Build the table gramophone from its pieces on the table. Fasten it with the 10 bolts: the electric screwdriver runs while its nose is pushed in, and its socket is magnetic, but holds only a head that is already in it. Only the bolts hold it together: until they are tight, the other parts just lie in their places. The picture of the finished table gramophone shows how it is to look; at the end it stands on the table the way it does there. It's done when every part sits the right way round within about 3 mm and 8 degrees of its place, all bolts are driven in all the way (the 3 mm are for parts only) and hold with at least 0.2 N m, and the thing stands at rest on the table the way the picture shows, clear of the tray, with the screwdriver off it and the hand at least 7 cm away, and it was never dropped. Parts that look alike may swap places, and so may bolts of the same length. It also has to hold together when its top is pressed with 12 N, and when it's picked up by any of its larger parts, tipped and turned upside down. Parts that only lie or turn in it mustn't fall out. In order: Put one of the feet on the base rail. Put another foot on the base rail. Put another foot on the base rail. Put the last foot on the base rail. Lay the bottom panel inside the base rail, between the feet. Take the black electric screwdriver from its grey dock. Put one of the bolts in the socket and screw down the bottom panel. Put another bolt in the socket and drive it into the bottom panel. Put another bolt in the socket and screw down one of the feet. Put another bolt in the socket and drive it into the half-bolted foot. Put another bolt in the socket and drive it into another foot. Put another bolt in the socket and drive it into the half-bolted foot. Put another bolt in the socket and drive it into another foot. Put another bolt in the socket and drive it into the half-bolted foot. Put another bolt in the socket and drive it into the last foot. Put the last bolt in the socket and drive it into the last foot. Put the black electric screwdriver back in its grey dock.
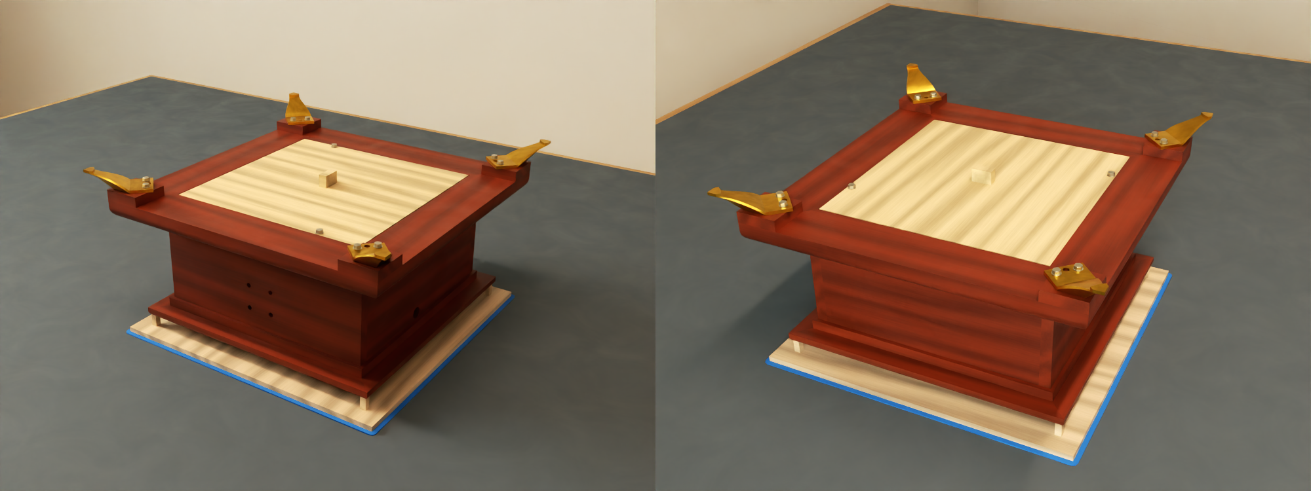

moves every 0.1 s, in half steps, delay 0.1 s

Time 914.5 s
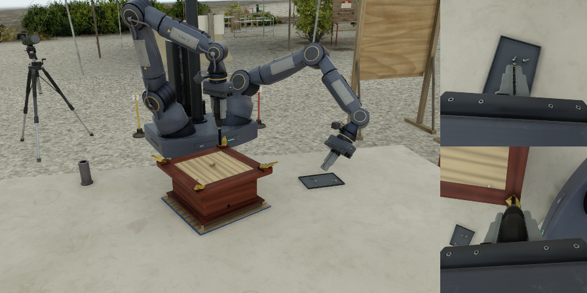C522 R497596572500600499428501569031e429504592 L595649565440576476462500592002e596551627

hold
hold
hold
hold
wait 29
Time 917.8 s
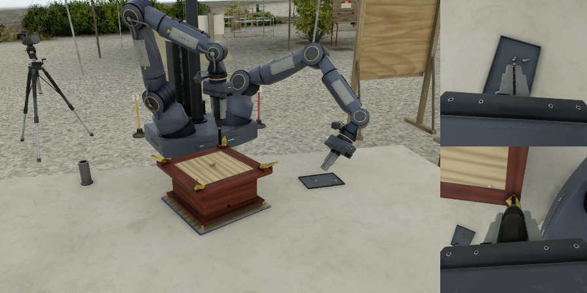C522 R497596572500600500428501569031e429504592 L595649565440576476462500592002e596551627

hold
hold
hold
hold
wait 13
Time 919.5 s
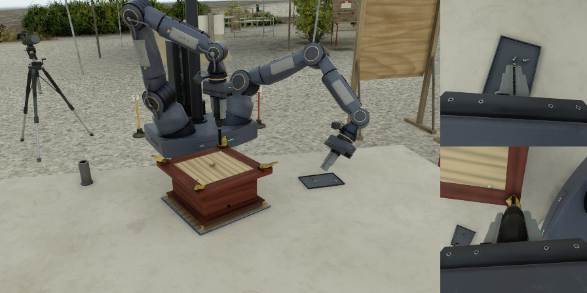C522 R497596572500600500428501569031e429504592 L595649565440576476462500592002e596551627

hold
hold
hold
hold
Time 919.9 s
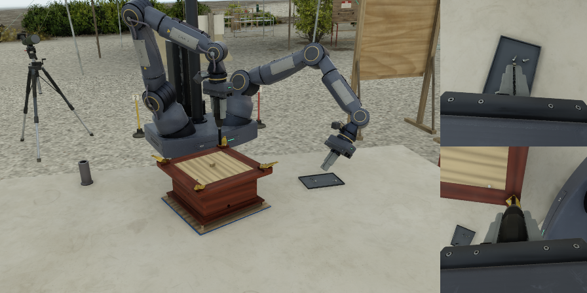C522 R497596572500600500428501569031e429504592 L595649565440576476462500592002e596551627

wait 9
R498502503
R499490502
R497476501
R500462500502500497500
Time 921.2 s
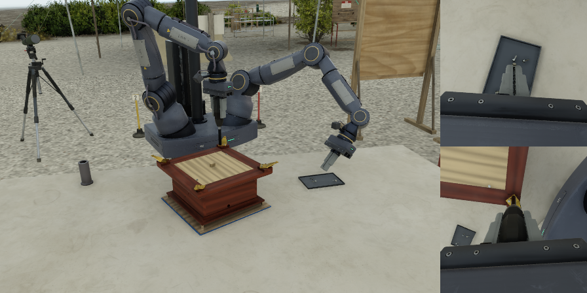C522 R497594572500600499428501569031e428504593 L595649565440576476462500592002e596551627

R503450499501500494500
R517458494504500489500
R536478486506500485500 L497500501
R554502482507500483500
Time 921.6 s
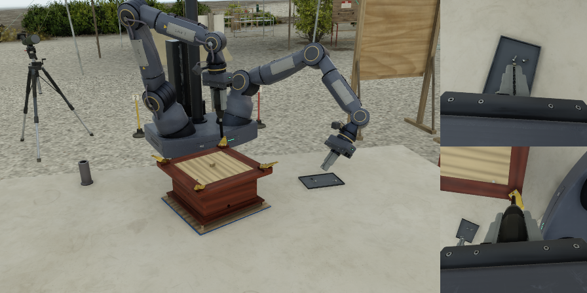C522 R500586571507600502428503569031e426504593 L595649565440576476462500592002e595551627

R567518483508500482500
R573526484506500481500
R576528483507500479500
R574528482507500479500
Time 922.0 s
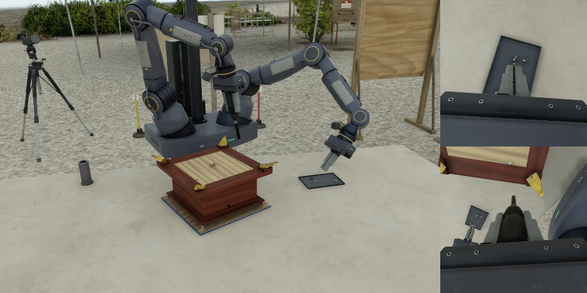C522 R514590567519598507429509570031e436505587 L595649565440576476462500592002e595551627

R575532481507500479500
R575532481507500479500
R576532483509500480500
R575534485509500480500
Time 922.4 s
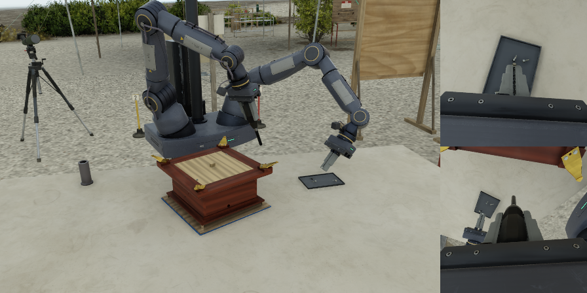C522 R531598563533593513430515570031e447509578 L595649565440576476462500592002e595551627

R575538485507500479500
R575538485507500479500e542544446
R578538484507500479500
R576536483507502479500
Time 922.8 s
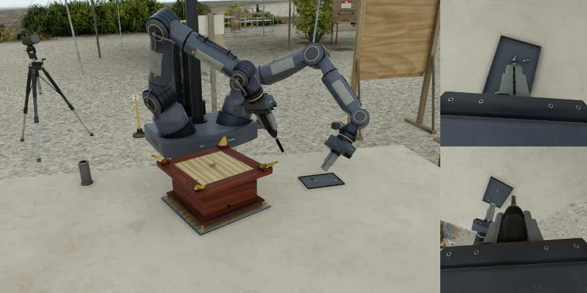C522 R547606559546587519433520571031e457518567 L595649565440576476462500592002e595551627

R579538483507500479500
R574538487508500482500
R569536491507500483500
R555530497505500487500
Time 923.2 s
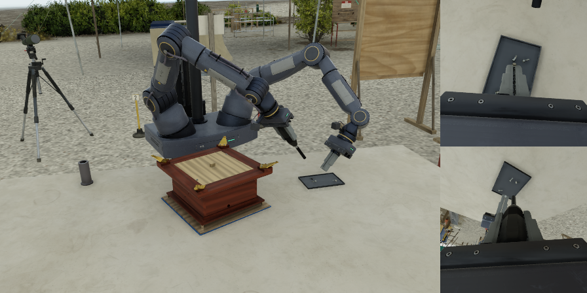C522 R564615556557579524436524573031e466531558 L595649565440576476462500592002e595551627

R537522500502500492500
R518514501500500496500
R506506501
hold
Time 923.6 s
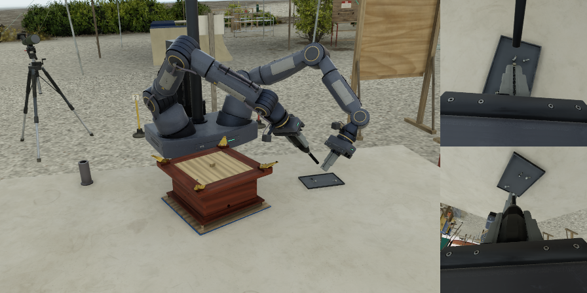C522 R571620555560576525437526573031e470536555 L595649565440576476462500592002e595551627

hold
hold
R497498501
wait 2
R497496501
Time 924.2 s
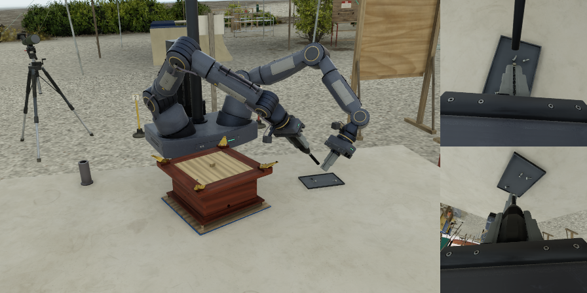C522 R572620555560576525437526573031e471536555 L595649565440576476462500592002e595551627

hold
hold
hold
hold
hold
R497496501501500498500
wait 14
R499500502
R501502503
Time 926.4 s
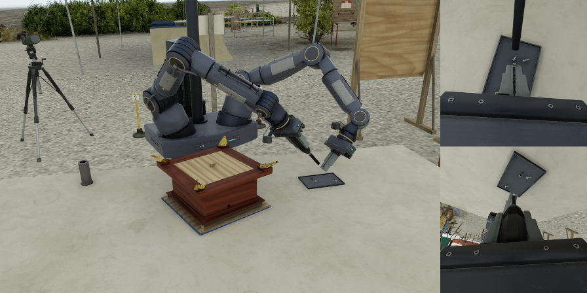C522 R572620555561575525437526573031e470536555 L595649565440576476462500592002e595551627

R504506505
R509510505
R509510505
R508508507
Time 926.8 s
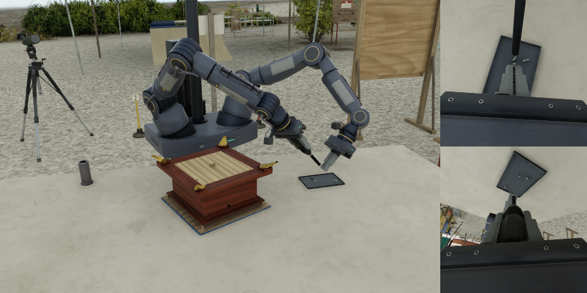C522 R574623556561575525437526573031e473538555 L595649565440576476462500592002e595551627

R503504506
R500502504 L499496502
R499500502
hold
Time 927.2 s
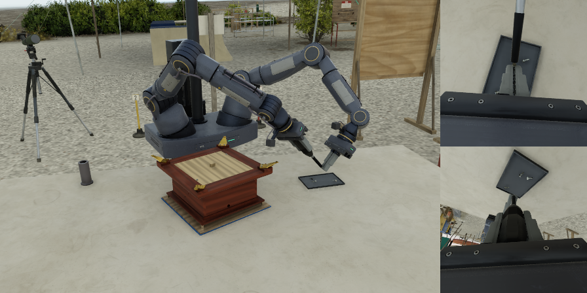C522 R575624557561575525437526573031e474539555 L595649565440576476462500592002e595551627

R499498502 L497498501
R499498502
R499500502
R499500502
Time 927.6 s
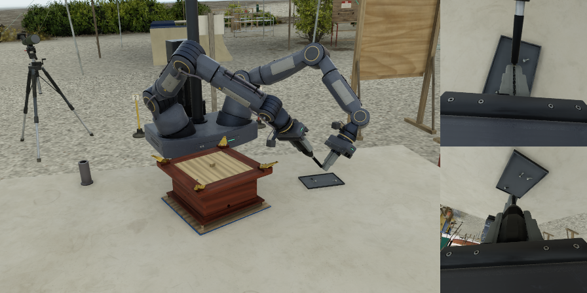C522 R575625557561575525437526573031e474539555 L595649565440576476462500592002e595551627

R499500502
hold
R500498500506510501500
R500496500515522506500
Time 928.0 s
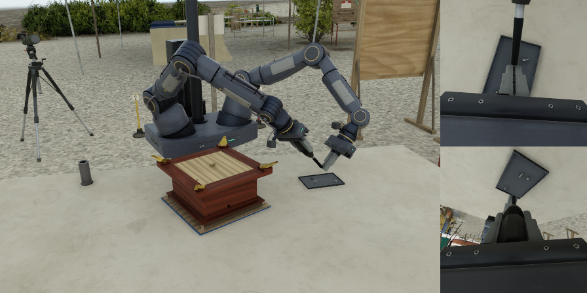C522 R575625557561575525437526574031e475539555 L595649565440577476462500592002e595551627

R499498502532540513500
R497500501548560520500
R495502502558572524500
R495500504560574525500e515490518
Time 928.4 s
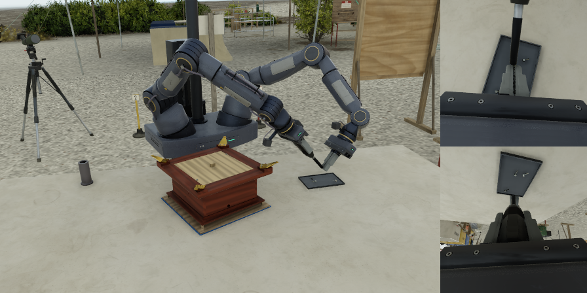C522 R576625557561576525466497594031e477537559 L595649565440577476462500592001e595551627

R496498507558572524500
R501496507554568522500
R502496505539552515500
R502498501523530508500 L496496500499498502500
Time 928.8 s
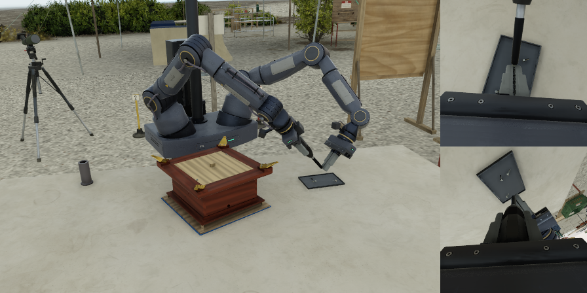C522 R576625558561576525518457588031e480534563 L595649565441577476462500592002e595551627

R500500500497494498500
R500500500470462488500
R499500502450440479500
R499500502443428475500
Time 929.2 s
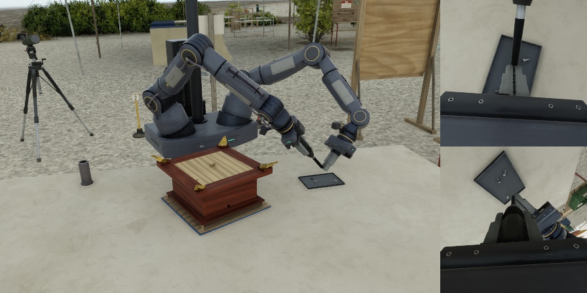C522 R576625558560576525507464593031e479535562 L595649565441576475461500592002e596551627

R500500500441424474500
R500500500439422474500
R499498502445432476500
R499498502455444479500
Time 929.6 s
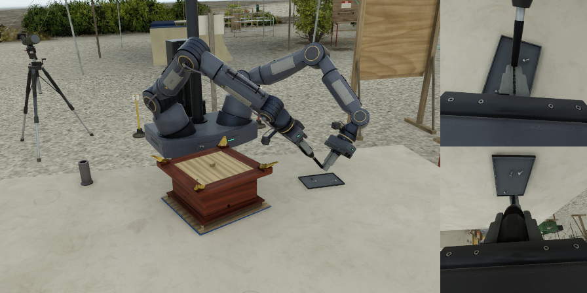C522 R576625557560576525454508588031e477538557 L595649565440576475461500592001e596551627

R500498500471464486500e490520481
hold
hold
R499496502499500497500
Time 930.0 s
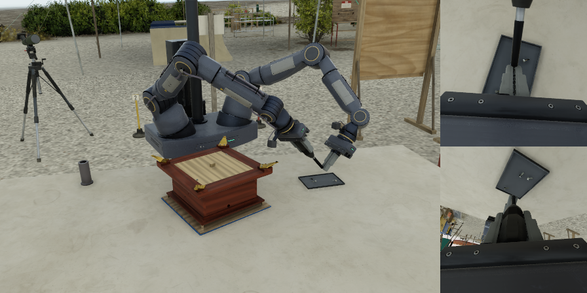C522 R576625557561576525437526573031e475540555 L595649565440576475461500592002e595551627

hold
hold
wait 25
L496498500500500500514
L496498500500500500508
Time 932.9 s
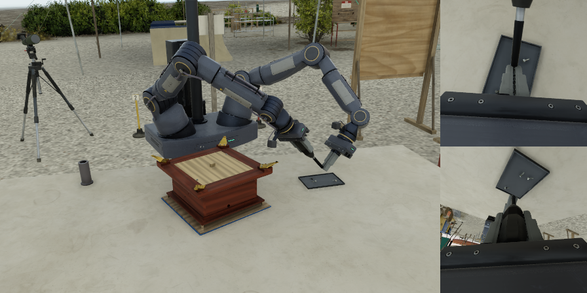C522 R576625557561575525437527573031e475540555 L595649565440576475461500592002e595551627

hold
hold
hold
L499500502500500500497
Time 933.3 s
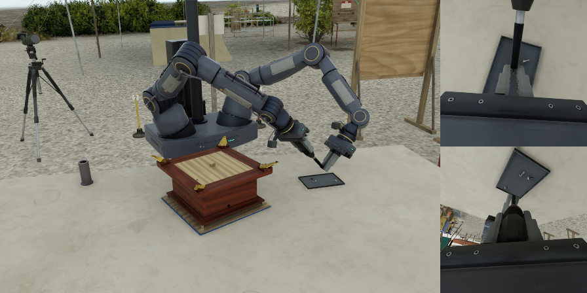C522 R576626558561575525437527573031e475540555 L595649565440576475461500592010e595551627

hold
R497496501500500500500 L499498502
R496496500
R494494499
R492492498
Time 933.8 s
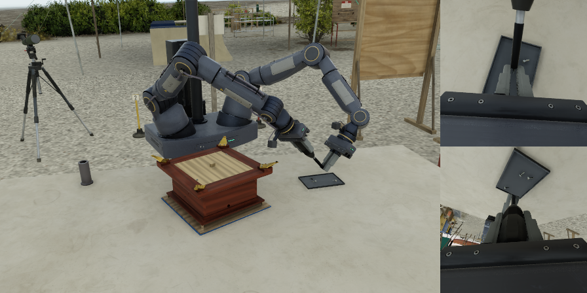C522 R576626558561575525437527573031e475540555 L595649565440576475461499592009e595551627

R485484494
R474472490499500502500
R458456481500500504500 L499500502499502497505
R450448471498500508500 L496500502496508495500
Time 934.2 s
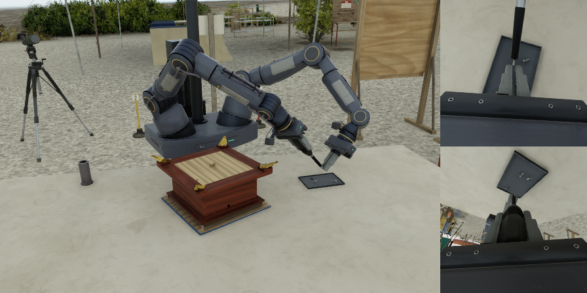C522 R572621555560576524437526573031e471536555 L595649565440576475462500592003e595551627

R444442461497500510500 L496498500487518490500
R441440458496500511500 L494498499479530484500
R437438453493500512500 L491500500472546477500
R434438454494500515500 L489502499466558471500
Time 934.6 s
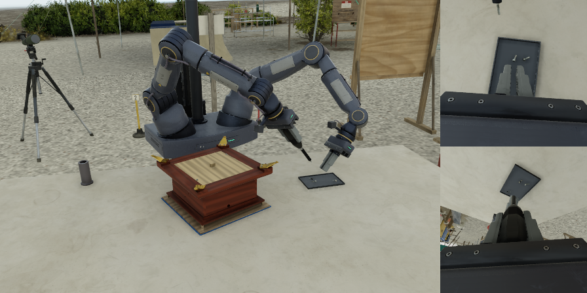C522 R560609546554582521435524572031e462527559 L594650565444579477483516597008e595550628

R434440454494500515500 L489502499465564469500
R436442455495500513500 L489500499465568469500
R436442455495500513500 L489500499467570470500
R434442454494500515500 L491502500468570471500
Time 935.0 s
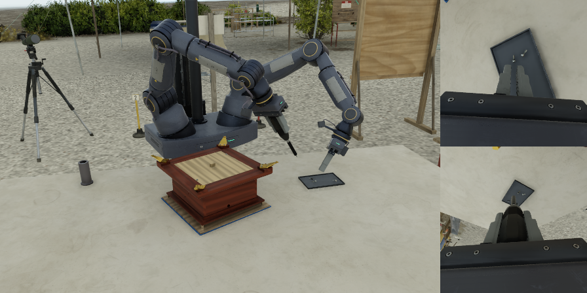C522 R546596536545588518433519572031e456521563 L593650564452586481536539585008e595548629

R436442455492500514500 L491502500470572472500
R436442455492500514500 L488502500473574471500
R435448456494500515500 L488502500475572472500
R435454452495500513500 L489502499475574475503
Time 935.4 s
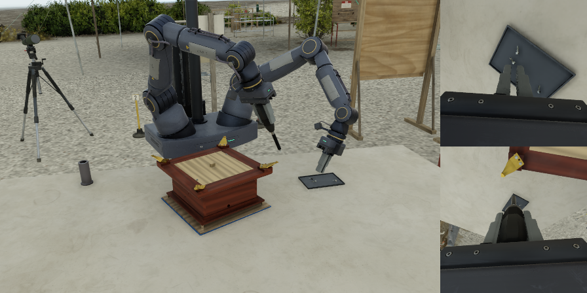C522 R533585527535593514431515571031e452518566 L590651564462591485580540544008e594546630

R434466451495500513500 L491502500477576476503
R433478453494500515500 L488502500480576475503
R431488452494500515500 L488502500482576476497
R430496449493500512500e487508483 L489502499485576478500
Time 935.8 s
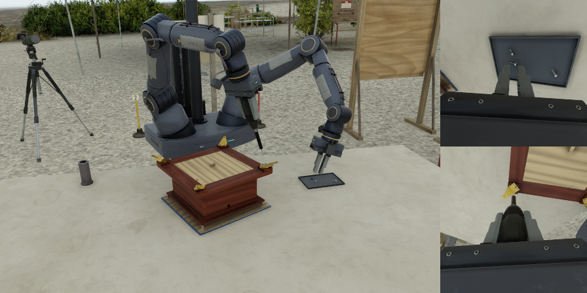C522 R519580516525596510429511570031e449518565 L588652563472595489596527487011e593545629

R428502448493500512500 L492502498487578479500
R427504447494500515500 L490502497489578480504e499504493
R427504450494500515500 L491502500491580479500
R427506450494500515500 L491502500491580479500
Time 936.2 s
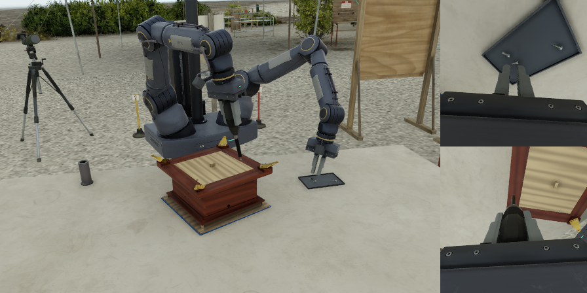C522 R504581505515599505429507570031e446520562 L587653563482598494574510434011e592545627

R428504452495500513500 L491502500494578483500
R430502453495500513500 L488502500495580484490
R437504457493500512500 L491504500498576483504
R447510461494500510500 L493506501501568487500
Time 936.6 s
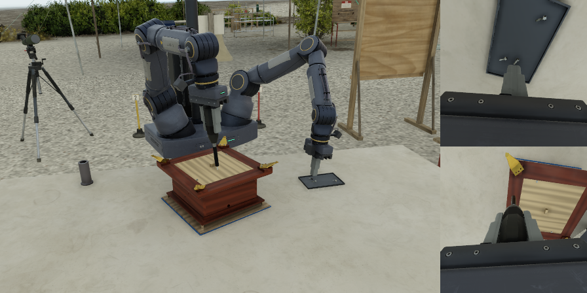C522 R490583494505600501428503569031e445522560 L585654563493600498526500403000e591545625

R458514472497500510500 L493510501501552489500
R475514483 L496512500501532494500
R487508495 L496510502500518496500
R494504499 L499506502
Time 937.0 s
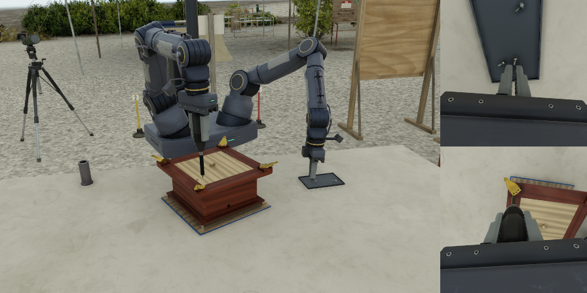C522 R484586490501600500428500569031e445523558 L584656563498600500498500400005e590547623

hold
hold
hold
hold
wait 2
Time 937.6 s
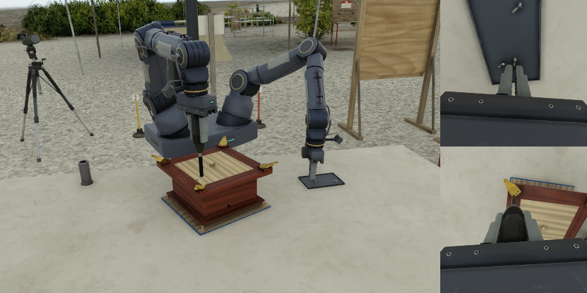C522 R483586489501600500428500569031e445523558 L584657562498600500498500400005e590547622

hold
hold
hold
hold
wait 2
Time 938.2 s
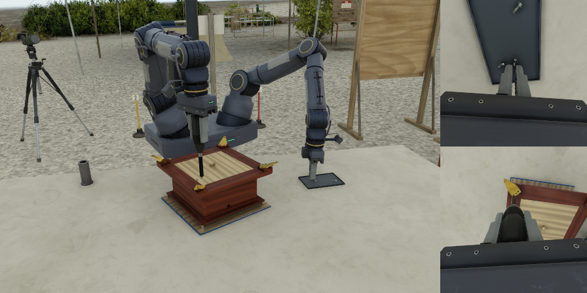C522 R483586489501600500428501569031e445523558 L584657562498600500498500400005e590547622

hold
hold
hold
hold
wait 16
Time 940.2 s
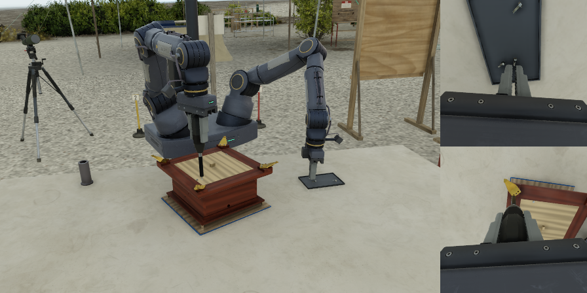C522 R483586489501600500428500569031e445523558 L584657562498600500498500400005e590547622

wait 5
R499498502
R498502503 L499502502
R500506504 L500506500
R500512504 L500510500500502500500
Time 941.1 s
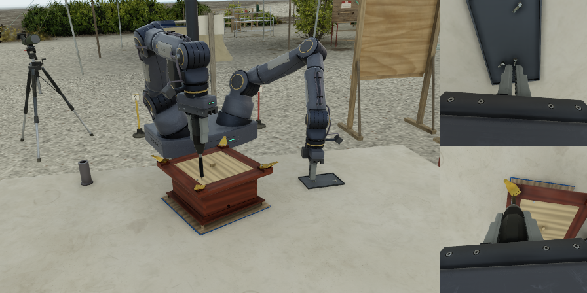C522 R483587490501600500428501569031e445523558 L584657562498600500498500400005e590547622

R500516504 L500512500
R500512504 L499512502
R501504503 L501508503
R499502502 L503504502
